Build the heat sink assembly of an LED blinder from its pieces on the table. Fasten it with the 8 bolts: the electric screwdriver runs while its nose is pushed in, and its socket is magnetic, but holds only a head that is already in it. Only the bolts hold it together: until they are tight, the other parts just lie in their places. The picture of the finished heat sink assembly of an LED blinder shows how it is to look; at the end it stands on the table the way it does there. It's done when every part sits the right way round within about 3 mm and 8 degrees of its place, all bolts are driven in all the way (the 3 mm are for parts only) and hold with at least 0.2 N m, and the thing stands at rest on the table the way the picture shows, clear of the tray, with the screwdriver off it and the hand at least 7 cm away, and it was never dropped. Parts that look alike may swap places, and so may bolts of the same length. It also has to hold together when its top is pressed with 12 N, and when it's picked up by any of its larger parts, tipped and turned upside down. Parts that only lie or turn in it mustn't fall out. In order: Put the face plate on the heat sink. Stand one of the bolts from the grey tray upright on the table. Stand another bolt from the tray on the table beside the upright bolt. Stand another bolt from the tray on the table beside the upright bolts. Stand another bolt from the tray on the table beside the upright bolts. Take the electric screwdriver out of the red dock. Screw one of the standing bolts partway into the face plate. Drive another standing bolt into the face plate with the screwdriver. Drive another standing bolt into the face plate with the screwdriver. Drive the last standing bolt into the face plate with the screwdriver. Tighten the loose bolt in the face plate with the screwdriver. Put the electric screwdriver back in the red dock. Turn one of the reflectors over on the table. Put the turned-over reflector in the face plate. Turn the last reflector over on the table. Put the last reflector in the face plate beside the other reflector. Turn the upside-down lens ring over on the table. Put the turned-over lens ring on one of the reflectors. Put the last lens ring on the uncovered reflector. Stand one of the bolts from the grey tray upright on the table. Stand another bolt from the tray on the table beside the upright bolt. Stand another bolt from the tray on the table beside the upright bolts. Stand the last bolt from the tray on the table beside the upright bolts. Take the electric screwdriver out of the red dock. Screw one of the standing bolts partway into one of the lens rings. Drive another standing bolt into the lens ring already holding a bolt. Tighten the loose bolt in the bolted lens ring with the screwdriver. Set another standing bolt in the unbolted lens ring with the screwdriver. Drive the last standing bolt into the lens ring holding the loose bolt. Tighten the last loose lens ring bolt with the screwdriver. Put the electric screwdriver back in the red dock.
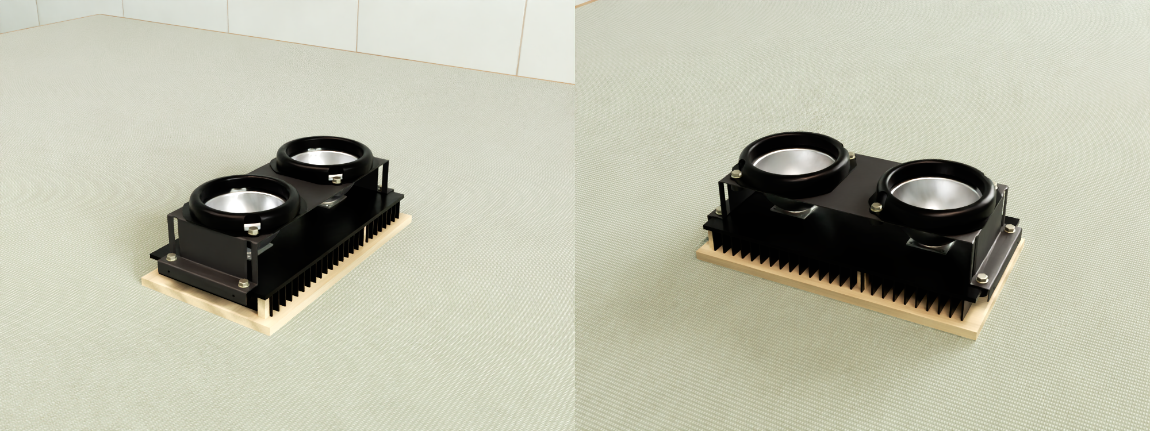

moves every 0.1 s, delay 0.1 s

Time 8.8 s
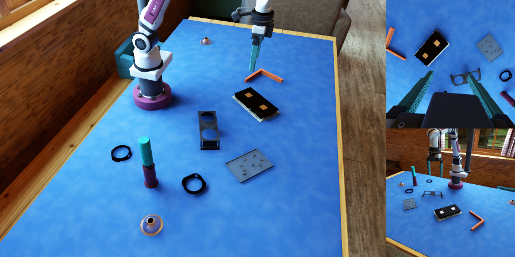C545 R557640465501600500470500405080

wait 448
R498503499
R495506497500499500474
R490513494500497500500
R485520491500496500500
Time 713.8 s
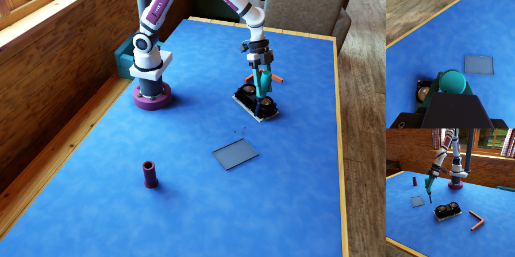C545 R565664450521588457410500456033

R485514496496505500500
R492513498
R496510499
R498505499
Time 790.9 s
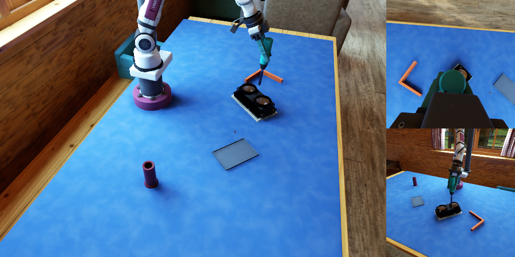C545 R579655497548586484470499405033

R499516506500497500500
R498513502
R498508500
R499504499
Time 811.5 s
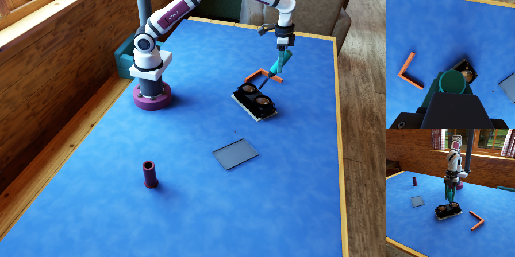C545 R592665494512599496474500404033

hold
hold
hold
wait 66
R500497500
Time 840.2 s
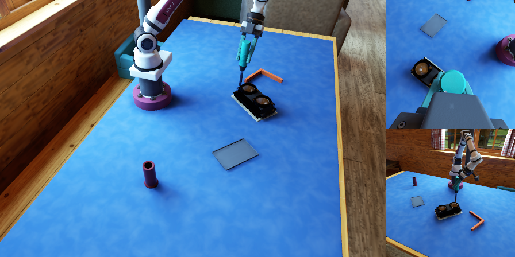C545 R555661500476586455411500546033

R501502500
R500502500
R500499500
hold
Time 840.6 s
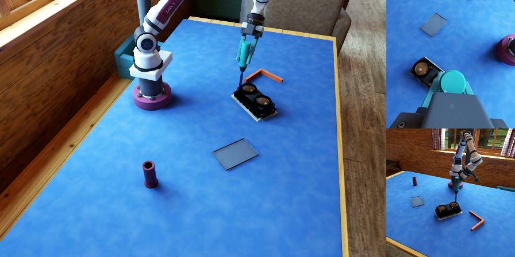C545 R555661500476586455411500546033

hold
hold
hold
hold
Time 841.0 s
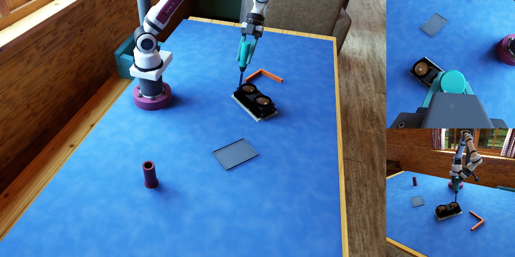C545 R555661500476586455411500546033

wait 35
R500500500
R500501500
R500502500
R500502500
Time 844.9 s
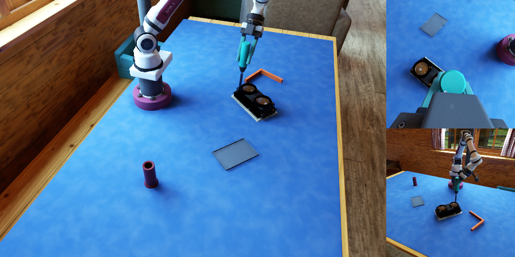C545 R555662500476586455411500546033

hold
R500501501
R500499500
hold
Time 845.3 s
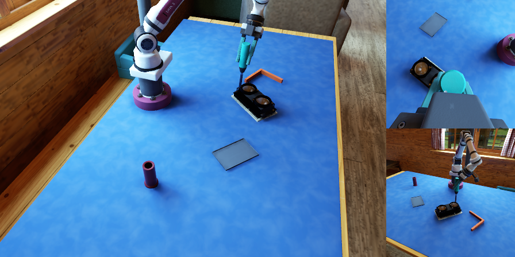C545 R555662500476586454411500546033

hold
hold
hold
hold
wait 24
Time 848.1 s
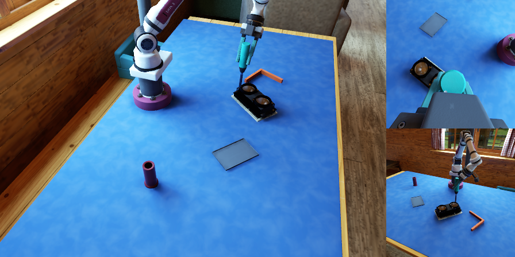C545 R555662500476586455411500546033

hold
hold
R500500501
hold
R500500502
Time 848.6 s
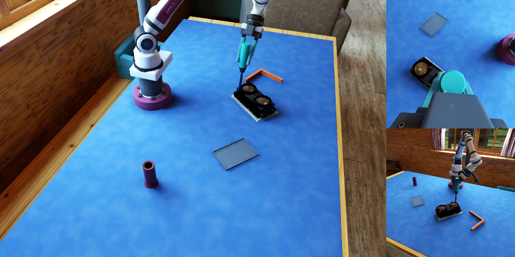C545 R555662500476586455411500546033

hold
hold
R500500500
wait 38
R499500499
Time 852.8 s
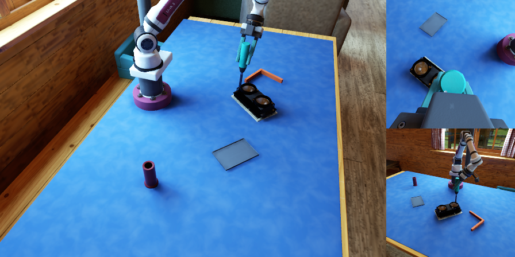C545 R555662501476586454411500546033

hold
hold
R500500500
hold
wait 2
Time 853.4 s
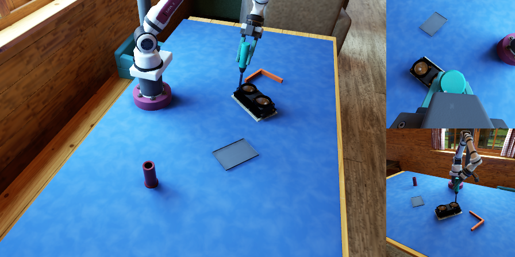C545 R555662500476586455411500546033

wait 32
R500501500
R499502500
R499503500
R500504500
R500505500
hold
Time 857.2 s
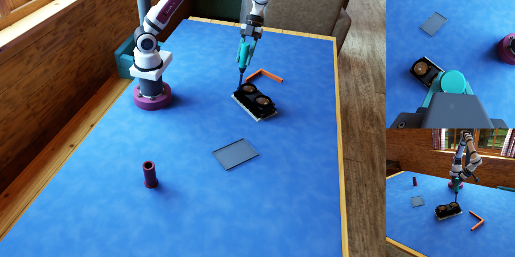C545 R555663500476586455411500546033

hold
R499503499
hold
hold
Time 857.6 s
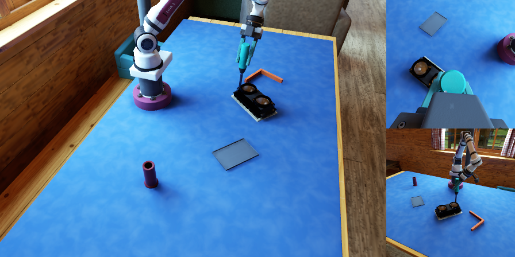C545 R555663500476586455411500546033

hold
R499503500
hold
hold
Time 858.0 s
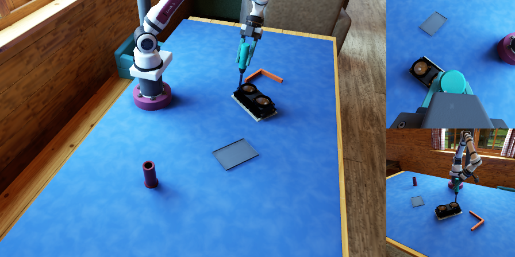C545 R555663500476586455411500546033

R499503499
hold
hold
R500503500
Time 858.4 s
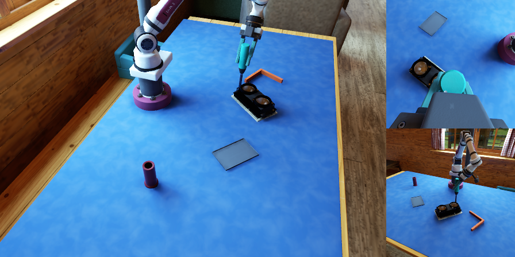C545 R555664500477586455411500546033

hold
hold
R499503499
hold
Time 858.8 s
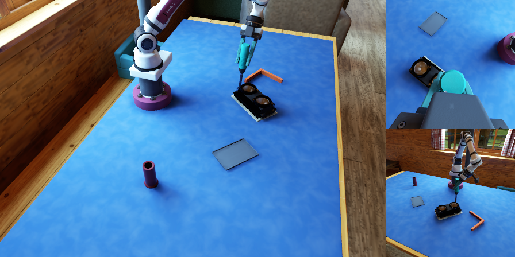C545 R555664500476586455411500546033

hold
R499503500
hold
hold
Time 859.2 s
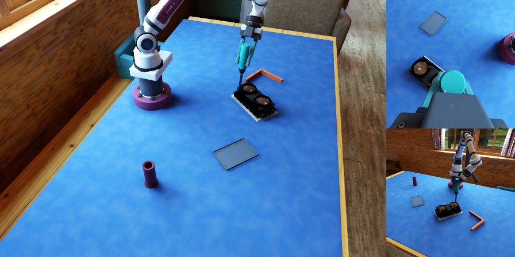C545 R555664500477586455411500546033

R500503499
hold
hold
hold
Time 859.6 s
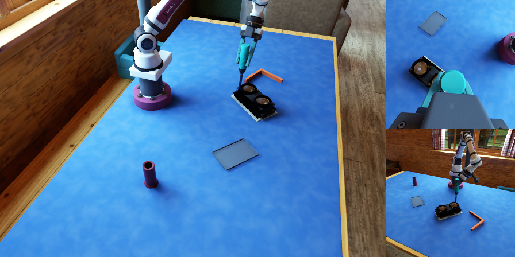C545 R555664500476586455411500546033

hold
hold
hold
hold
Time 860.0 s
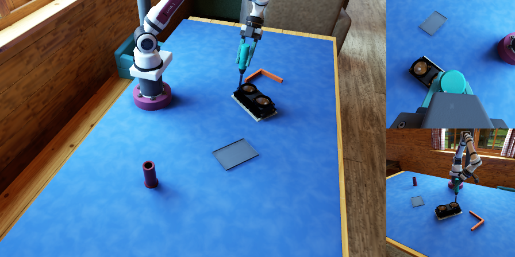C545 R555664500476586455411500546033

hold
hold
hold
hold
